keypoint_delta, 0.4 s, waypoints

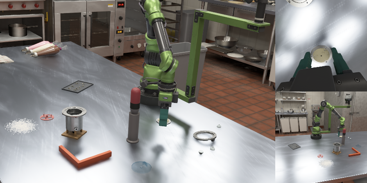R 136 585 1235, 0 100 -1, -13 -1 -99, 55. Camera 657, 2 36 93, 100 -6 0

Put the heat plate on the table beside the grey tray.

R400373526523500489475501515
